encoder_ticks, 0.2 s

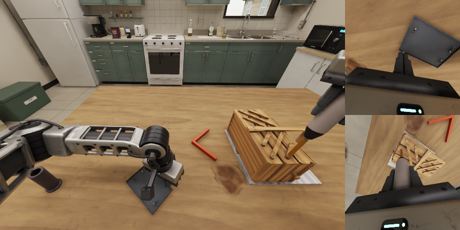R joints 134 74 -106 116 -75 108 -94, 354 -350 314, 9 -9 -99, 71 71 0, 35. L joints 69 26 -89 119 -111 85 -117, 312 22 47, -1 -12 -99, 48 87 -11, 2. Torso joints 361. Base. Camera 126 2 486, 78 2 -62, 2 -100 0
3573,2894,843,3362,1192,3280,977,35,2829,2343,1031,3399,786,3013,720,2,361,0,0,2048

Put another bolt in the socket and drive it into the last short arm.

3569,2896,841,3365,1189,3276,977,26,2799,2382,1100,3402,807,2949,821,0,361,0,0,2048
